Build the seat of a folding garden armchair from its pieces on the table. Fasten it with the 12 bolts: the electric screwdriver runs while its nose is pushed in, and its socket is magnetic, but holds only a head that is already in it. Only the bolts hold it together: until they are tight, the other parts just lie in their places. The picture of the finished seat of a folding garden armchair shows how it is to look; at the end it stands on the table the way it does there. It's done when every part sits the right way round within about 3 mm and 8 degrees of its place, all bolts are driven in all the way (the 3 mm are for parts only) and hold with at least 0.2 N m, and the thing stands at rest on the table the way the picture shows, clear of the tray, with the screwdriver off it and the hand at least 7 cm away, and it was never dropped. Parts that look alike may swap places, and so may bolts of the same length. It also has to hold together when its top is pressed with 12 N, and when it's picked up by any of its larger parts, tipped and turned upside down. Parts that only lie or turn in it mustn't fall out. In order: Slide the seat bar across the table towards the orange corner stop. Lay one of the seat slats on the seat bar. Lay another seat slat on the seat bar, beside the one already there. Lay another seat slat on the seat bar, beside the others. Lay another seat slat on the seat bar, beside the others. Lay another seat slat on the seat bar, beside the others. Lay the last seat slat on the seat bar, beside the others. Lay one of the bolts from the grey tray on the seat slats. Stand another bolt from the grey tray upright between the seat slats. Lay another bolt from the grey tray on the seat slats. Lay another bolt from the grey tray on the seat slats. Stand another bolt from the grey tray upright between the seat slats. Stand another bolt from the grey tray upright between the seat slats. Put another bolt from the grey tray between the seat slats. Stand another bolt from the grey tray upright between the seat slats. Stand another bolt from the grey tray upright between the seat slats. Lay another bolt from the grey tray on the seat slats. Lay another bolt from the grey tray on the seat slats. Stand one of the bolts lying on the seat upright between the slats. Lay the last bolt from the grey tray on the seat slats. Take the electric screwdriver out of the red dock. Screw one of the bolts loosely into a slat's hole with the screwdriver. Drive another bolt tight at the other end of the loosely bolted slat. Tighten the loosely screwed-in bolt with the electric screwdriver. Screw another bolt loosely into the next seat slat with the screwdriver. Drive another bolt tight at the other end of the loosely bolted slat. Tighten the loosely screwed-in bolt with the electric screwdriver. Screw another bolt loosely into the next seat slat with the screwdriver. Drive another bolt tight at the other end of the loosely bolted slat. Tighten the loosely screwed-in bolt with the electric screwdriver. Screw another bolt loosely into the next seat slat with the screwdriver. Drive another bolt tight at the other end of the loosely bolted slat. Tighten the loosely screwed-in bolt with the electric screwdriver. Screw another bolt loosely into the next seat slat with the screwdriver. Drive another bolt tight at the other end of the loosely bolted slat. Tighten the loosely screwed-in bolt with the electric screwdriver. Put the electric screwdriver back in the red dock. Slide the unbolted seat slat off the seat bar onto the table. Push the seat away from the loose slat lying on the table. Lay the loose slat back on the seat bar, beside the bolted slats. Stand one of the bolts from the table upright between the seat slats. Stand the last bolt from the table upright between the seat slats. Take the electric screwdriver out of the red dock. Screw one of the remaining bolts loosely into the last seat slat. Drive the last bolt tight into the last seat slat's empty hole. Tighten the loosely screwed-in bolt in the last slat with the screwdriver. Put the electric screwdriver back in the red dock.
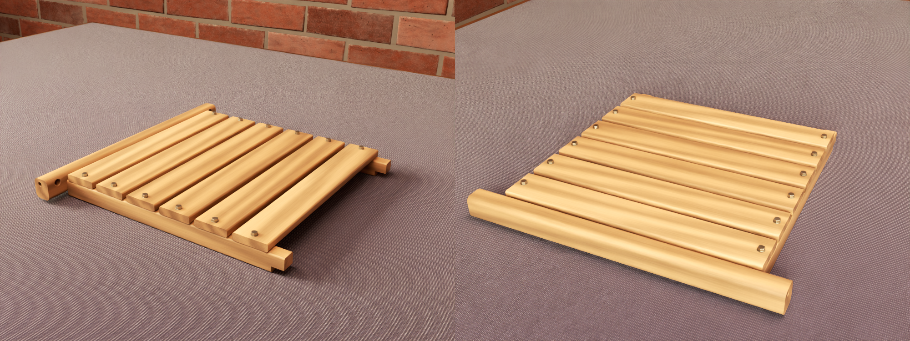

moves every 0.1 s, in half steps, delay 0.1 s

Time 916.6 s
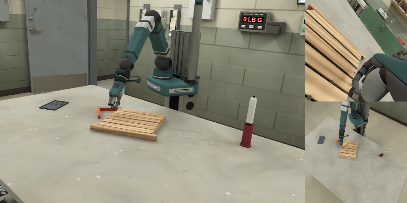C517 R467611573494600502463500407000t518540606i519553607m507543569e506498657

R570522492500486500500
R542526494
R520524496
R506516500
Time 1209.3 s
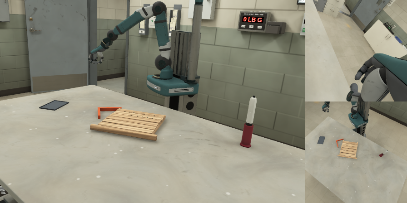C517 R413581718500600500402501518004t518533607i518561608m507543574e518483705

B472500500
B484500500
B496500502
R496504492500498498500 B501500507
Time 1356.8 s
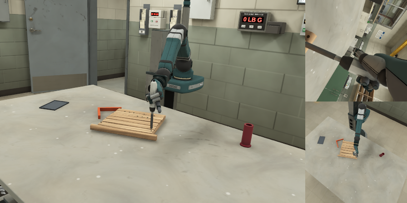C517 R500583516424536446554491417000t564596578i521532568m505534562e544515638

R500502502
R500500502
hold
hold
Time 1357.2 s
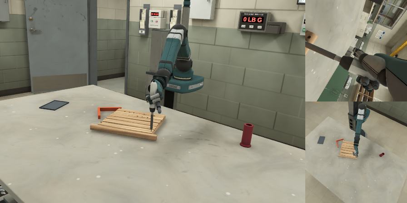C517 R500584516424536446554491417000t564596578i521532568m505534562e544515638

hold
hold
hold
hold
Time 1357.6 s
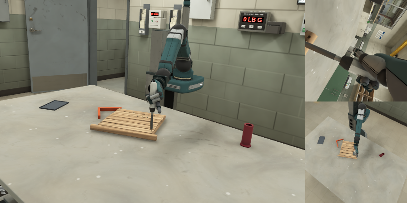C517 R500584516424536446554491417000t564596578i521532568m505534562e544515638

hold
hold
hold
hold
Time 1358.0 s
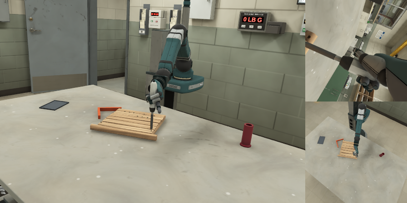C517 R500584516424536446554491417000t564596578i521532568m505534562e544515638

hold
hold
hold
hold
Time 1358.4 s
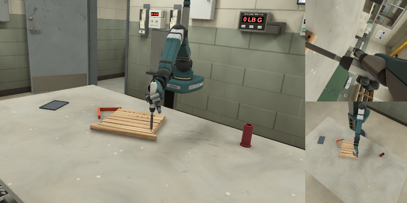C517 R500584516424536446554491417000t564596578i521532568m505534562e544515638

hold
hold
hold
hold
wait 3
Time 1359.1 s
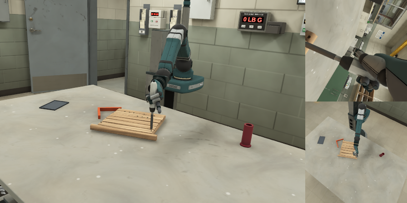C517 R500584516424536446554491417000t564596578i521532568m505534562e544515638

hold
hold
hold
hold
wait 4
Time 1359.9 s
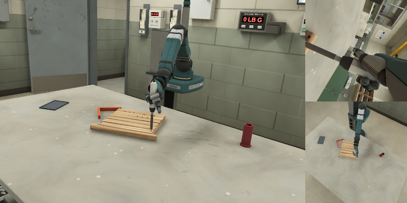C517 R500584516424536446554491417000t564596578i521532568m505534562e544515638

hold
hold
hold
hold
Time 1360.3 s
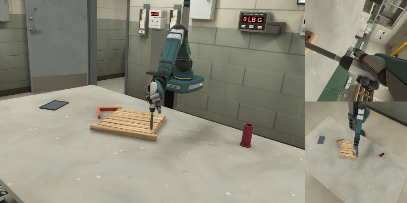C517 R500584516424536446554491417000t564596578i521532568m505534562e544515638

hold
hold
hold
hold
hold
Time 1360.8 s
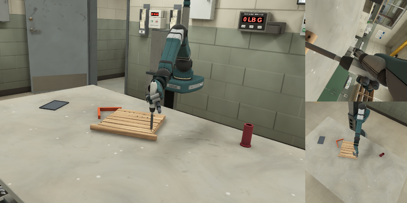C517 R500584516424536446554491417000t564596578i521532568m505534562e544515638

hold
R502500500
hold
R502502500
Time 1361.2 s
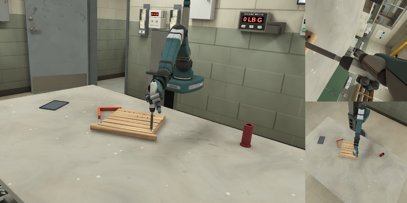C517 R500584516424536446554491417000t564596578i521532568m505534562e544515638

hold
R500502502
hold
R500502502
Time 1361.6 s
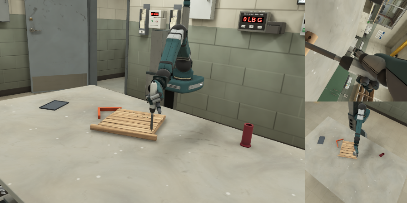C517 R500585516424536446554491417000t564596578i521532568m505534562e544516638

R502502500
hold
R502500500
R500500500
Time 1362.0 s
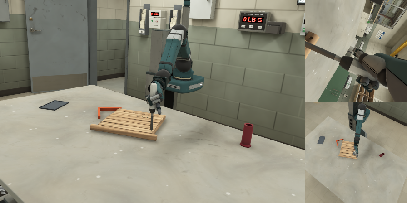C517 R500585516424536446554491417000t564596578i521532568m505534562e544516638

hold
R500500500
hold
hold
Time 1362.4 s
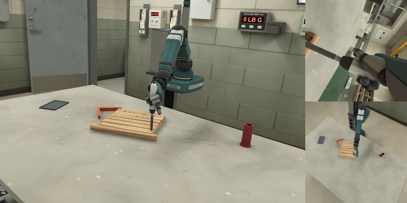C517 R500585516424536446554491417000t564596578i521532568m505534562e544516637

hold
hold
hold
hold
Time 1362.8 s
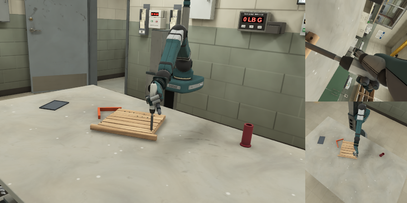C517 R500585516424536446554491417000t564596578i521532568m505534562e544516637

hold
hold
hold
hold
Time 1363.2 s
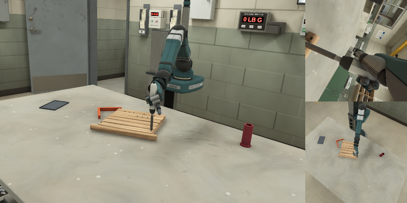C517 R500585516424536446554491417000t564596578i521532568m505534562e544516637

hold
hold
hold
hold
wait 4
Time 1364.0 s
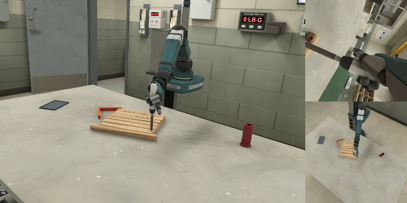C517 R500585516424536446554491417000t564596578i521532568m505534562e544516637

hold
hold
hold
hold
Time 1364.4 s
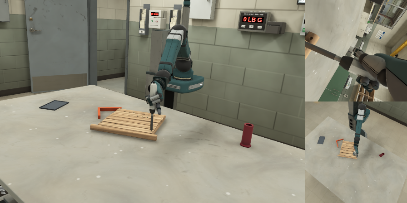C517 R500585516424536446554491417000t564596578i521532568m505534562e544516637

hold
hold
hold
hold
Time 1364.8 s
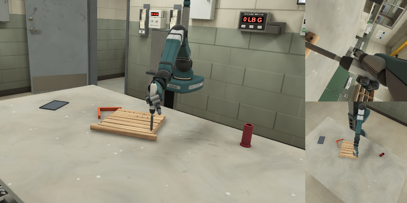C517 R500585516424536446554491417000t564596578i521532568m505534562e544516637

hold
hold
hold
hold
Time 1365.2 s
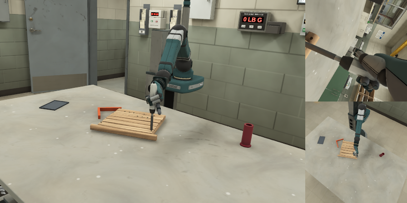C517 R500585516424536446554491417000t564596578i521532568m505534562e544516637

hold
hold
hold
hold
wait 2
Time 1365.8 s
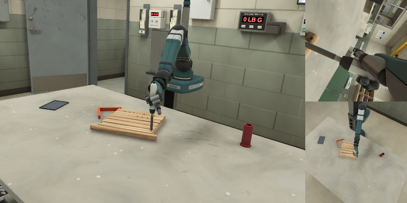C517 R500585516424536446554491417000t564596578i521532568m505534562e544516637

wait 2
R502502500
R502506500
R500508500
R500508500500500500500
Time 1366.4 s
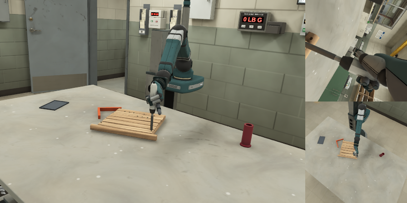C517 R500585516424536446554491417000t564596578i521532568m505534562e544516637

R500508500
R500508502
hold
R500510500
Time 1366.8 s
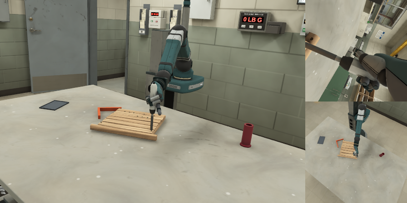C517 R500586516424536446554491417000t564596578i521532568m505534562e543517637

hold
hold
hold
R500510502
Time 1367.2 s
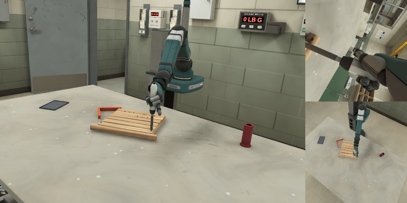C517 R500586516424536446554491417000t564596578i521532568m504534562e543517637

hold
R498510500
R498510500
hold
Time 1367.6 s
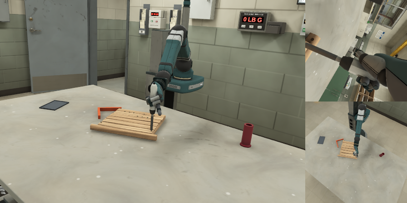C517 R500586516424536446554491417000t564596578i521532568m504534562e543517637

hold
R500510500
hold
R500512500
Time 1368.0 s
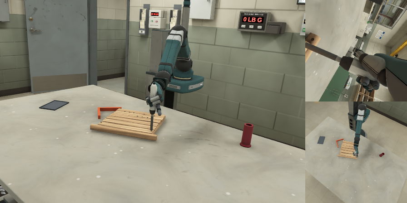C517 R500586516424536446554491417000t564596578i521532568m504534562e543517637

hold
hold
hold
hold
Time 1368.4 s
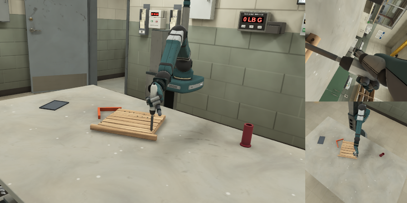C517 R500587515424536446554491417000t564596578i521532568m504534562e543517637

R498512502
hold
hold
R498512500
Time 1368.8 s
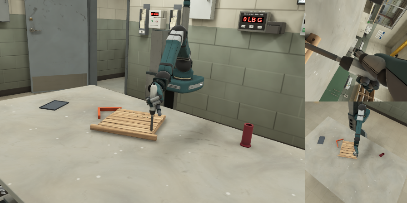C517 R500587516424536446554491417000t564596578i521532568m504534562e543517637

hold
hold
R500512502
hold
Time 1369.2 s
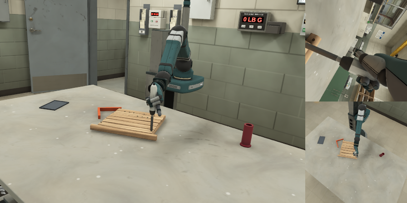C517 R500587515424536446554491417000t564596578i521532568m504534562e543517637

hold
R498512500
hold
R498514500
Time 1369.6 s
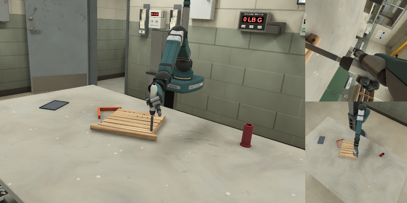C517 R500587516424536446554491417000t564596578i521532568m504534562e543517637

hold
hold
hold
hold
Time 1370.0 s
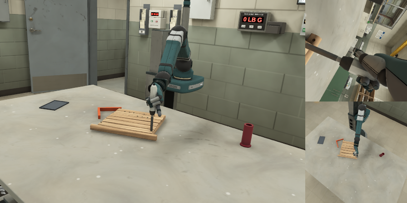C517 R500587515424537446554491417000t564596578i521532568m504534562e543517636

hold
hold
hold
R500514502
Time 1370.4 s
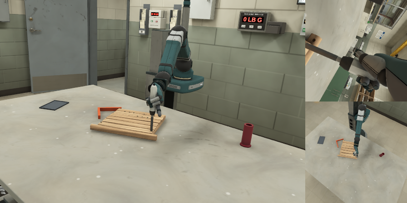C517 R500587515424537446554491417000t564596578i521532568m504534562e543517636

hold
hold
R498512500
hold
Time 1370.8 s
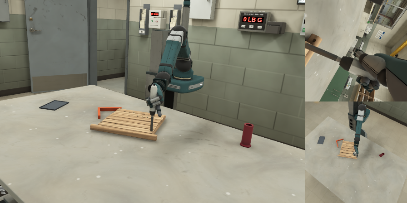C517 R500588516424536446554491417000t564596579i521532568m504534562e543517636

hold
hold
R498514502
hold
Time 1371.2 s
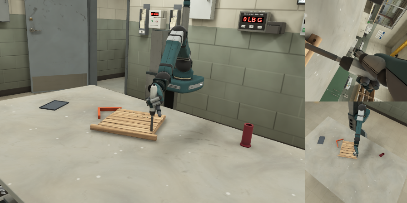C517 R500588515424536446554491417000t564596579i521532568m504534562e543518636

hold
R498512500
hold
hold
